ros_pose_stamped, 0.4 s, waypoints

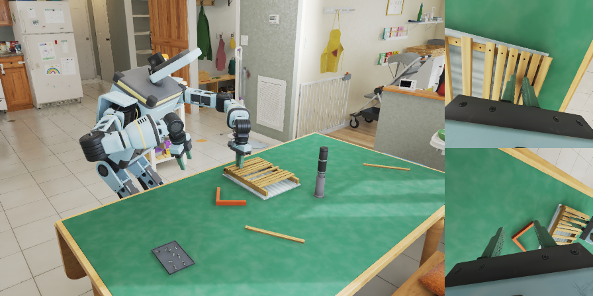R 439 -305 183, 6 33 -94, -1 94 33, 59. L 583 -3 60, -4 -6 -100, -84 53 0, 15. Base. Camera 1090 -1533 804, -34 86 -37, 93 36 0
right_pose: {position: {x: 0.4394, y: -0.3050, z: 0.1828}, orientation: {x: -0.001, y: 0.985, z: 0.169, w: 0.030}}
right_gripper: {position: 0.0592}
left_pose: {position: {x: 0.5833, y: -0.0028, z: 0.0603}, orientation: {x: 0.482, y: -0.875, z: 0.017, w: 0.032}}
left_gripper: {position: 0.0145}
base: {forward: 0.0000, left: 0.0000, turn_left: 0.000}

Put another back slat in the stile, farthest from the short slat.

right_pose: {position: {x: 0.4392, y: -0.3052, z: 0.1828}, orientation: {x: -0.001, y: 0.985, z: 0.169, w: 0.030}}
left_pose: {position: {x: 0.5818, y: -0.0027, z: 0.0593}, orientation: {x: 0.485, y: -0.874, z: 0.018, w: 0.035}}
left_gripper: {position: 0.0286}
base: {forward: -0.0002, left: -0.0005, turn_left: 0.001}
